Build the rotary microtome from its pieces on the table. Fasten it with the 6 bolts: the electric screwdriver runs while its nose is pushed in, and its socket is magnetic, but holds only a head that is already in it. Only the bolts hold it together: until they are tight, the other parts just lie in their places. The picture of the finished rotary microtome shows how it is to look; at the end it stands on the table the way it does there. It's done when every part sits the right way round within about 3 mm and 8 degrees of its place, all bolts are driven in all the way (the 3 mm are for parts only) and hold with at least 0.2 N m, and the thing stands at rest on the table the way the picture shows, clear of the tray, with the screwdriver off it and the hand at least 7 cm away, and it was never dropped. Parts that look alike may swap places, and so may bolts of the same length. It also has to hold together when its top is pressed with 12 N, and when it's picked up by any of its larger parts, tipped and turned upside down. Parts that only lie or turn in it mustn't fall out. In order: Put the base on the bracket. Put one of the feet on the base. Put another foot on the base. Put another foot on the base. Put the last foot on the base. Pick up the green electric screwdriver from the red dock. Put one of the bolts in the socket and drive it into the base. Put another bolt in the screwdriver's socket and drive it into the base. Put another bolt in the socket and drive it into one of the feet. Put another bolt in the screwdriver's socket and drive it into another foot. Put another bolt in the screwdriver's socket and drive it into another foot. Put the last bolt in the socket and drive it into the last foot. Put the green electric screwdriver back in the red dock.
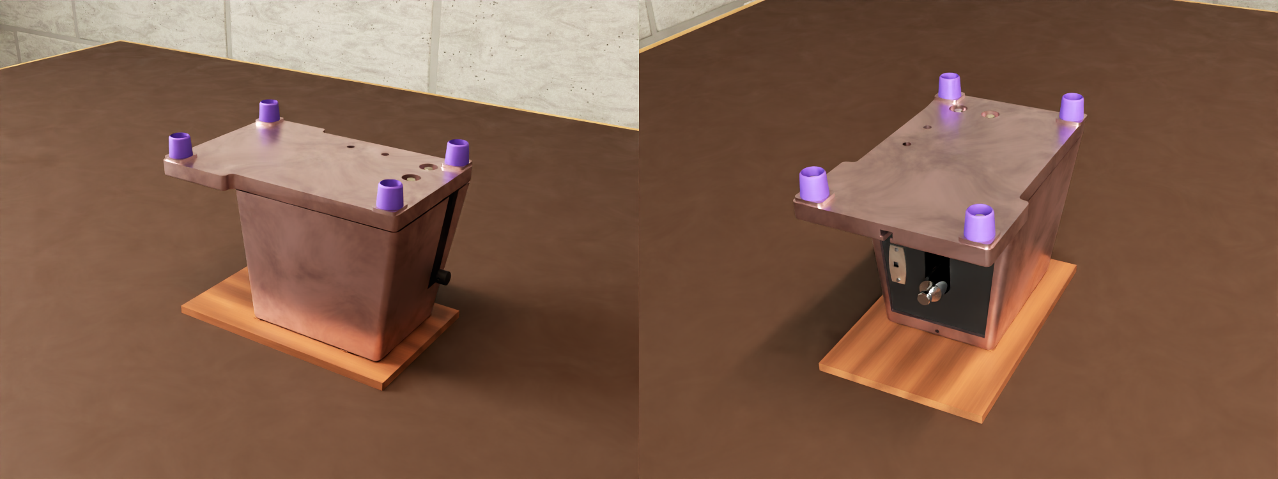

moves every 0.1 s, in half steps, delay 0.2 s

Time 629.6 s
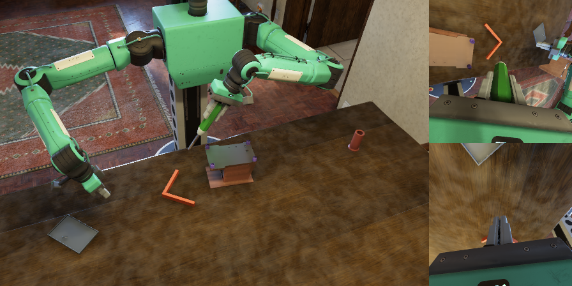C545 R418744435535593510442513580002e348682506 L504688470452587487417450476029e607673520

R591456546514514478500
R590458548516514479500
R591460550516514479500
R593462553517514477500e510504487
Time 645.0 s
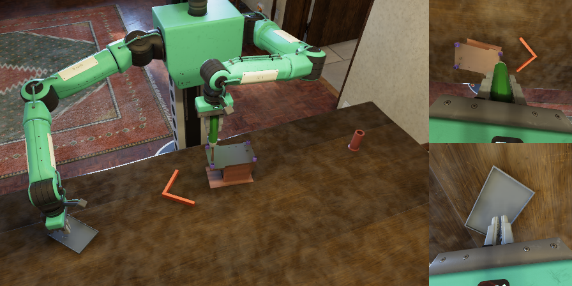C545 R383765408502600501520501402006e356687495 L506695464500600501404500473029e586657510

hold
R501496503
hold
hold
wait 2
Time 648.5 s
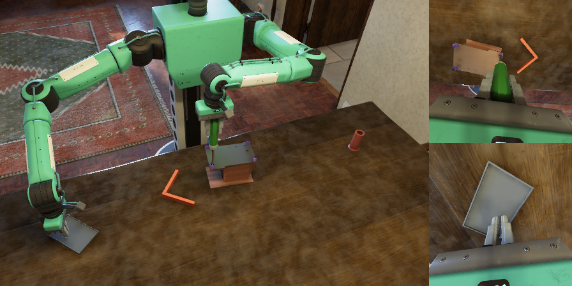C545 R382765407501600501518501402006e356687495 L507699464500600501404500473029e587659510

L502506505
L501506503
L501496503
hold
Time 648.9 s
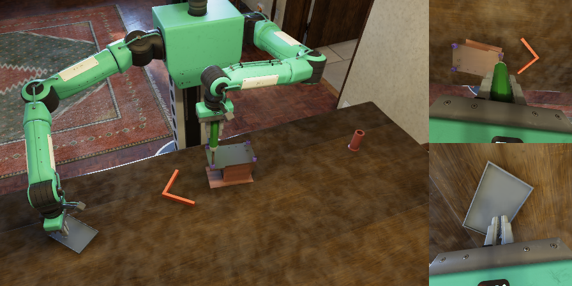C545 R382765407501600501518501402006e356687495 L507701464500600501404500473029e587660510

hold
hold
hold
hold
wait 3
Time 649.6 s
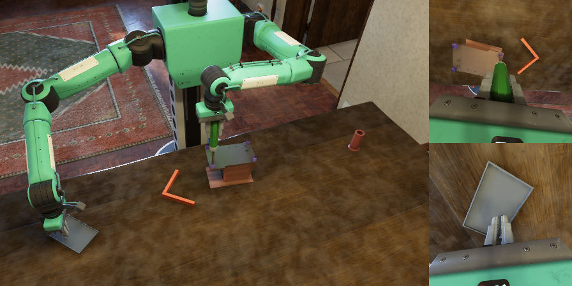C545 R382765407501600501518501402006e356687495 L507701464500600501404500473029e587661510

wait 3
L501494503
L501492503
L500492504
L498494504
L498496504
L498498504
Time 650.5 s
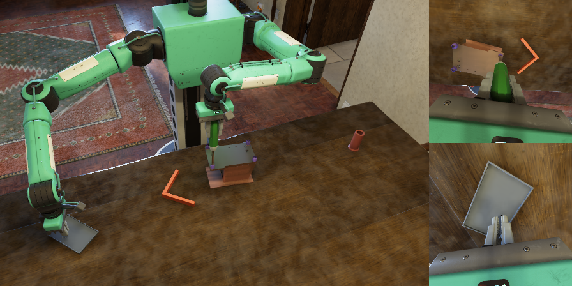C545 R382765407501600501518501402006e356687495 L507700464500600501404500473029e587660510

L500502504
L502502505
L503500503
hold
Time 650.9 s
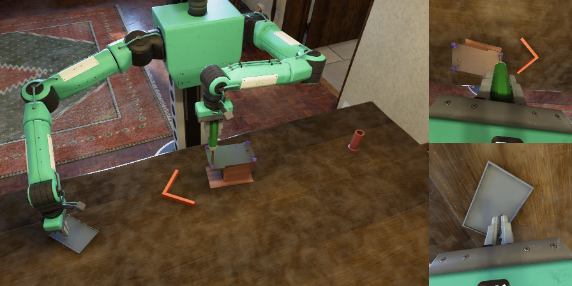C545 R382765407501600501518501402006e356687495 L506701464500600501404500473029e587660510

hold
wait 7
L500500500
hold
L503500499
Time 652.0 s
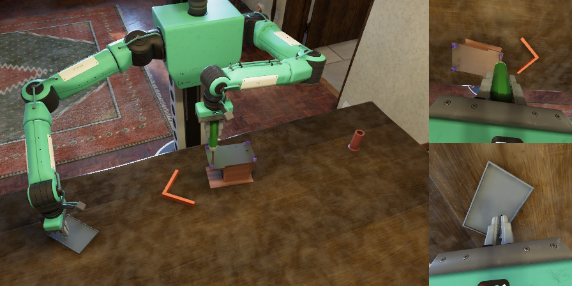C545 R382765407501600501518501402006e356687494 L507701464500600501404500473029e587661510

L506500502
L507498505
L503498508
hold
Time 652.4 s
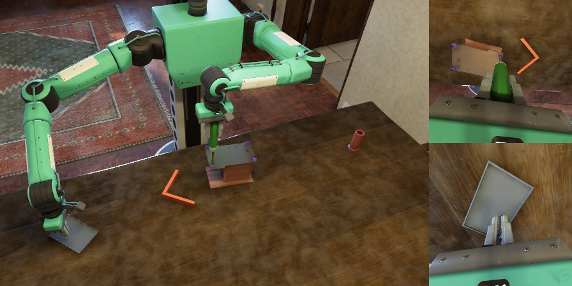C545 R382765407501600501518501402006e356687494 L507701464499600501404500473029e587661510

L498498506
L496498505
L497498503
L499498502
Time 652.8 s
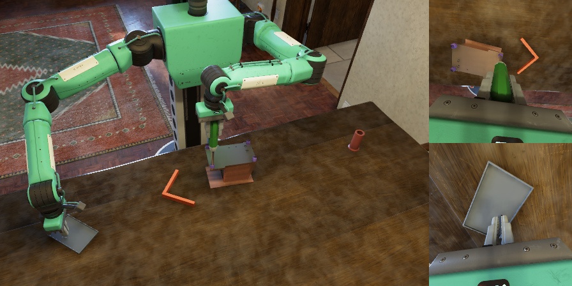C545 R382765407501600501518501402006e356687495 L507701464499600500404499473029e587661510

L500498500
L503498499
L504498502
L505498504
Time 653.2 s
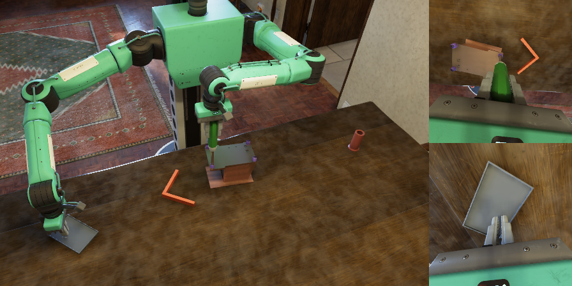C545 R382765407501600501518501402006e356687494 L506701464500600501404500473029e586661510

L504498506
hold
L500498504
hold
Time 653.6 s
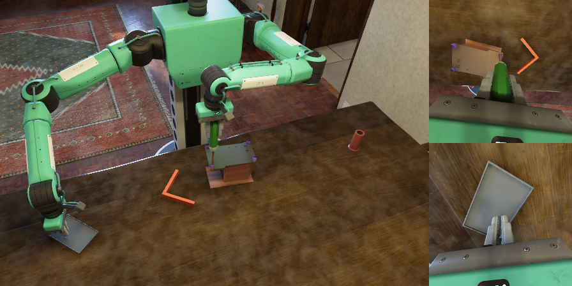C545 R382765407501600501518501402006e356687495 L507701464499600501404500473029e587661510

hold
hold
L501498503
hold
hold
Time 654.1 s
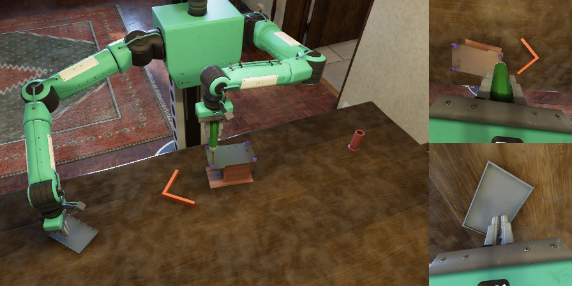C545 R382765407501600501518501402006e356687495 L507701464500600501404500473029e587661510

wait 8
L503500503
L501502503
L501504503
L501506503
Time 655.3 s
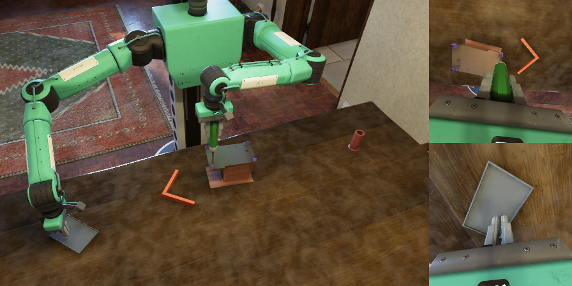C545 R382765407501600501518501402006e356687494 L507701464500600501404500473029e587661510

hold
L501506503
hold
L501506503
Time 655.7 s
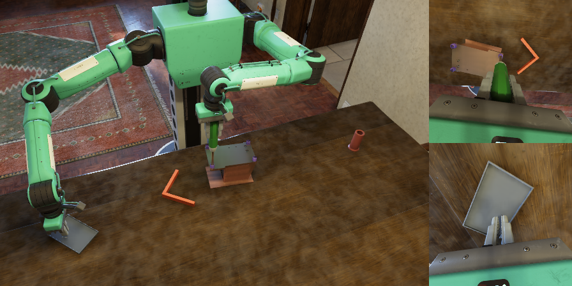C545 R382765408501600501518501402006e356687494 L507701464500600501404500473029e587661510

hold
hold
L501506503
hold
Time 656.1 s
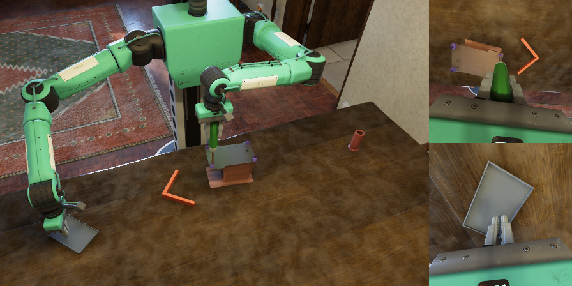C545 R382765408501600501518501402006e356687494 L507702464500600501404500473029e587661510

hold
L503506503
hold
L501506503
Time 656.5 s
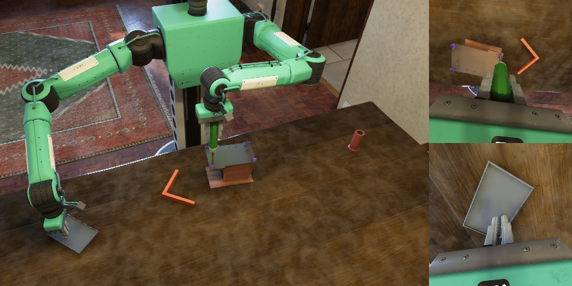C545 R382765408501600501518501402006e356687494 L507702464500600501404500473029e587662510

L501506503
hold
L501506503
hold
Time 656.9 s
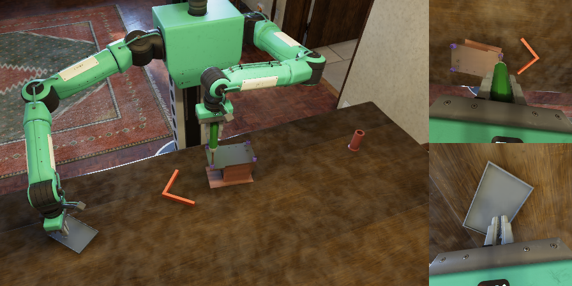C545 R382765408501600501518501402006e356687494 L507702464500600501404500473029e587662510

hold
L501506503
hold
L501508503
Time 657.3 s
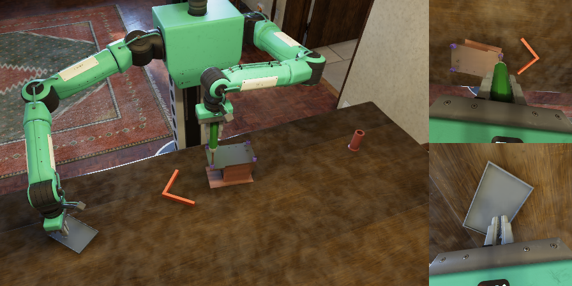C545 R382765408501600501518501402006e356687494 L507702464500600501404500473029e587662510

hold
hold
hold
hold
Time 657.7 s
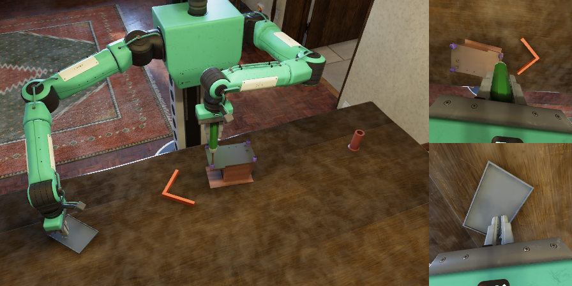C545 R382765408501600501518501402006e356687494 L507703464500600501404500473029e587662510

hold
Le476614485
Re504502495
hold
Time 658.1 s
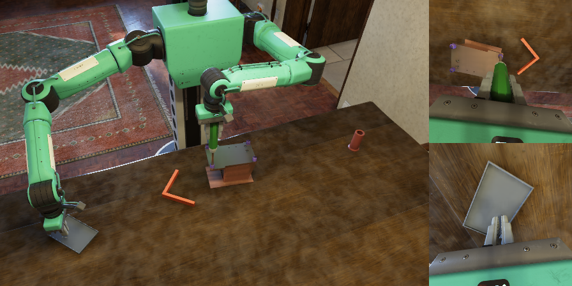C545 R382765408501600501518501402006e356687494 L507703464500600501404500473029e587662510

L503504503
L502508505e504498502
Re503504497 Le502488501
L501506503e502484501
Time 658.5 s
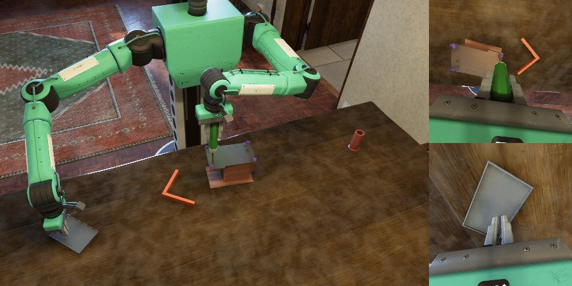C545 R382765407501600501518501402006e357687494 L507703464500600501404500473029e585675508

Le502486501
L501504503e502482501
Re503508497 Le502484501
L501506503e501484503
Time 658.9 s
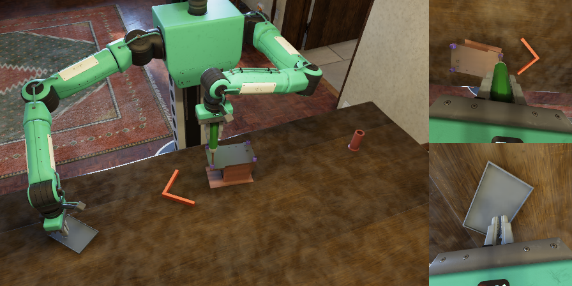C545 R382765408501600501518501402006e357687494 L507703464500600501404500473029e586671509

Re502510496 Le501484503
Le499482502
Le502482501
hold
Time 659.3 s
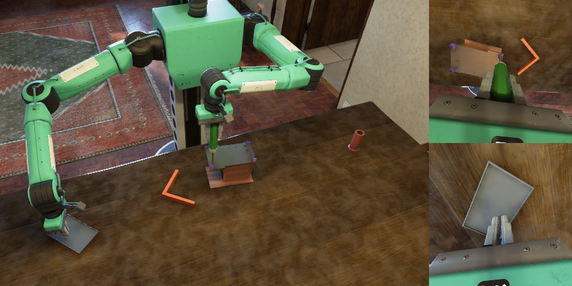C545 R382766408501600501518501402006e356688495 L507703464500600501404500473029e586667509

Le500492500
hold
hold
hold
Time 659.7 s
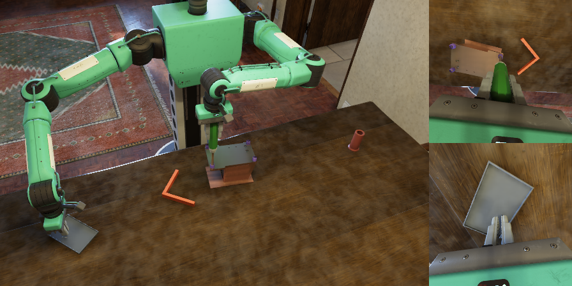C545 R382765408501600501518501402006e357687494 L507703464500600501404500473029e587664510

hold
L501506503
L501506503500500500500
hold
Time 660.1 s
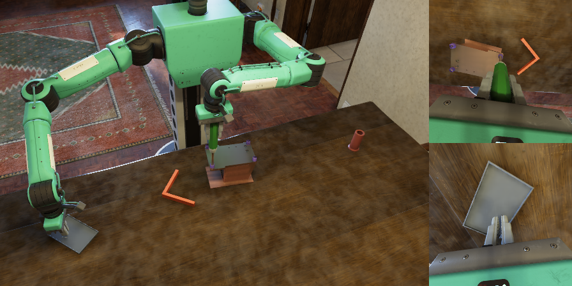C545 R382765408501600501518501402006e357687494 L507703464500600501404500473029e587663510

hold
L501506503
hold
hold
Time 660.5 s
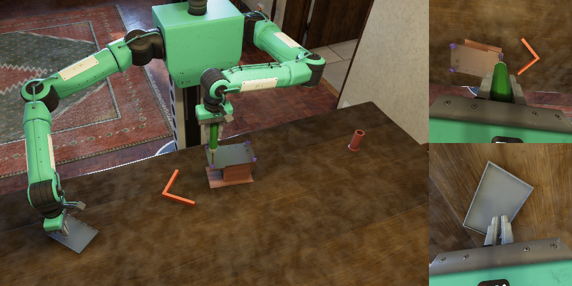C545 R382765408501600501518501402006e357687494 L507703464500600501404500473029e587663510

hold
hold
hold
hold
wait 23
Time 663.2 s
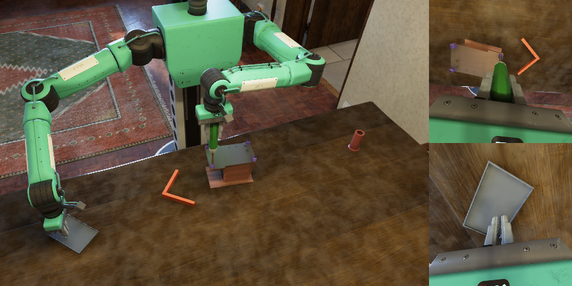C545 R382765408501600501518501402006e357687494 L507703464500600501404500473029e587663510

hold
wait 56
R501502503
R501510503
R502518501497498501500
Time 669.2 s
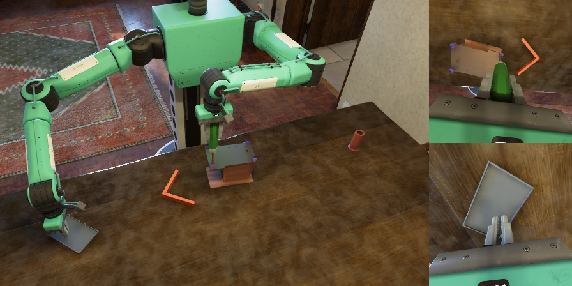C545 R382765408501600501518501402006e357687494 L507703464500600501404500473029e587663510

R500522500
R499522502
R499520502
R499514502
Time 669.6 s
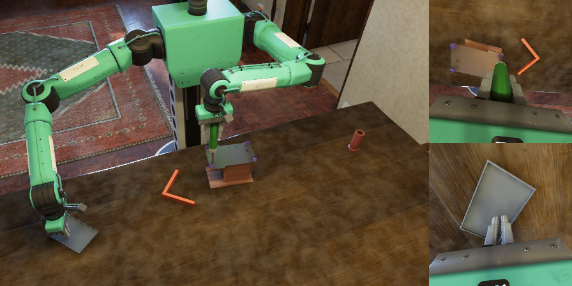C545 R382769407500600500519500402006e357688494 L507703464500600501404500473029e587663510

R497506501
R497506501
R499500502500498500500
hold
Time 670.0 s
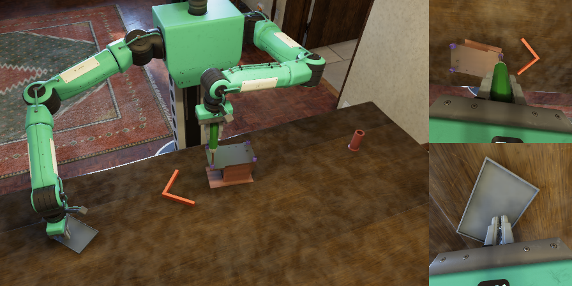C545 R382772407500600500519500402006e358689494 L507703464500600501404500473029e587663510

hold
R501500503500500500495
hold
hold
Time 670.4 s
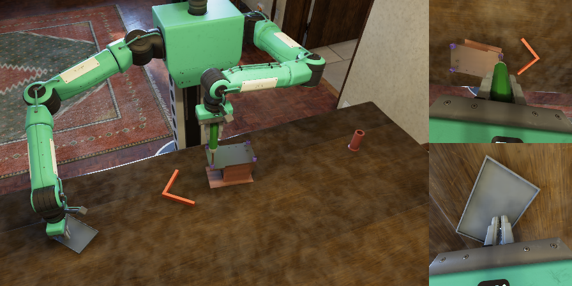C545 R382772407500600500520500402006e358689493 L507703464500600501404500473029e587663510

hold
hold
hold
hold
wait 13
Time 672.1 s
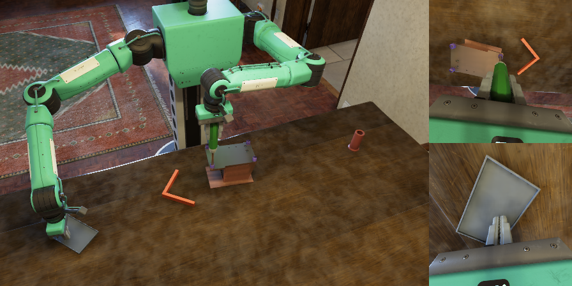C545 R381772407500600500520500402002e358689494 L507703464500600501404500473029e587663510

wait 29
R501496503 L501502503
R501490503 L501498503
R510476507500496500500 L501490503
R520462513499488497500 L501480503
R536452527501472492500 L502464505498500506500
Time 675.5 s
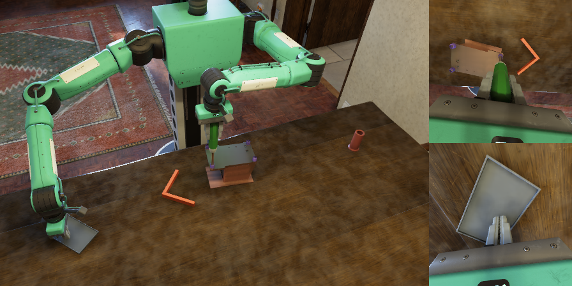C545 R381772408500600500520500402002e357689494 L507703464500600501404500473029e587663510

R553444538501456487500 L502446510494500513500
R566444548501442483500 L503444514493500521500
R571446552500432480500 L504450517493500527500
R573450553497424477500 L503458519490500533500
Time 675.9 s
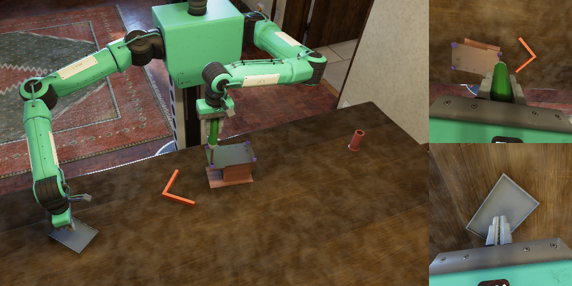C545 R388764412505600501538499407002e354685497 L507697464496600500404496473029e588661511

R573452553494422473500 L498466521489500536500e552528525
R573452553492422473500 L494474519490500537500
R574452551488424473500 L492482518491500535500
R573454549486426472500 L489492515492500529500
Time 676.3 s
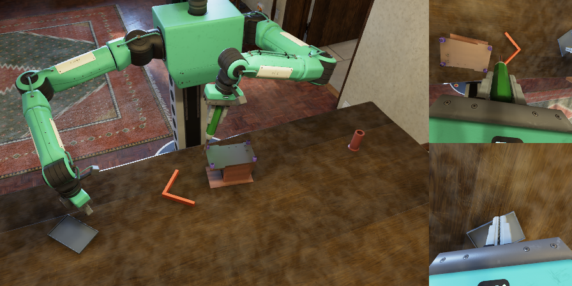C545 R403753422519598504578488438002e350682502 L507688468474596493407473474029e598665515

R570458550484426471500 L488500512493500521500
R571458548480426472500 L491504507496500514500
R572458546476428470500 L496504505
R574460545474428469500 L498502504
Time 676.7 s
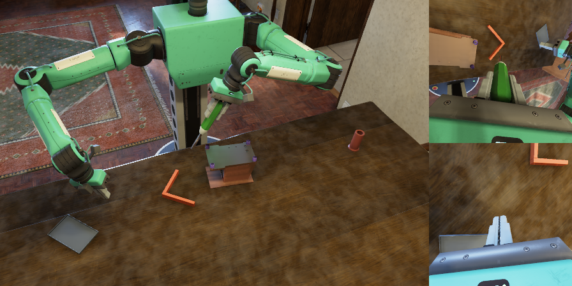C545 R418744432534594509594467489002e348681505 L504687470454588488415453476029e605673519

R577462544472430468500 L500500504
R579464545469432467500
R578466547467434466500
R579468545464436467500
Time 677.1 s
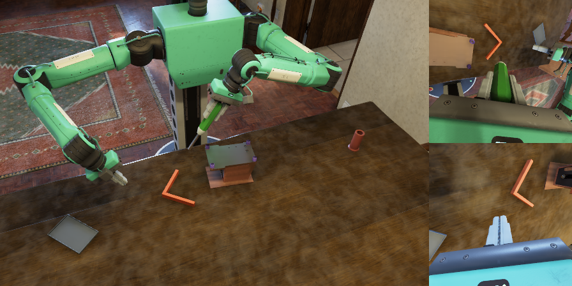C545 R431737441545588513581453536002e348681506 L503688470452587487417450476029e606675519

R581468544460438465500e509504484
R584470543459440465500
R582468542457442464500
R585470541456444466500
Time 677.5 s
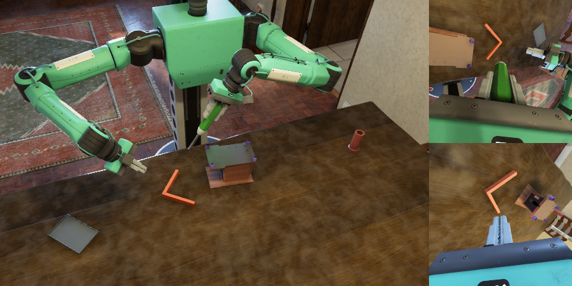C545 R450730451560578517535455582002e348681504 L503688470452587487417450476029e606675519

R589474541456448466500
R587482540461456470500
R583488536467468475500
R566500529479480484500
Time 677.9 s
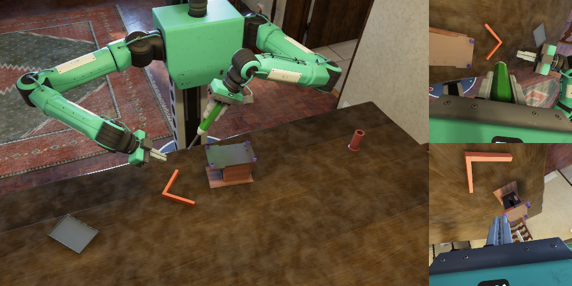C545 R465725458569569520495477597002e352684500 L503688470452587487417450476029e606675519

R550508521489490491500
R530510515495496496500
R518508510
R508504508
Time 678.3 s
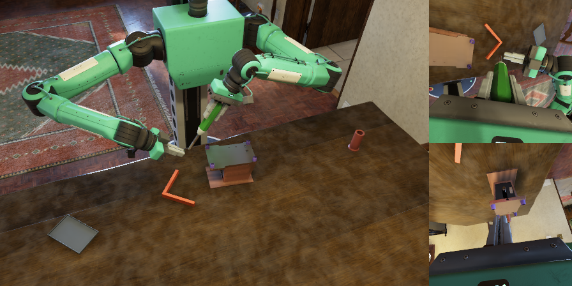C545 R481724465575562522472500596002e357689494 L504688470452587487417450476029e606675519

hold
hold
hold
hold
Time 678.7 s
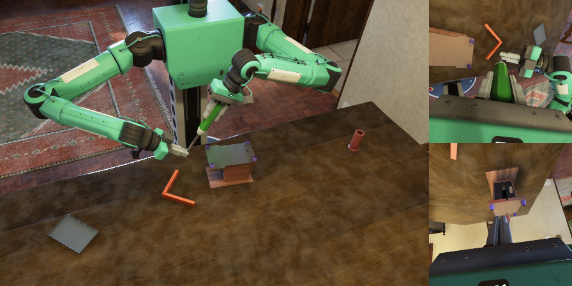C545 R483725466575562522472500596002e358691493 L503688470452587487417450476029e606675519

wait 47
L501498503
L499502502
L498504504
L497506503
L497506503
L497506501
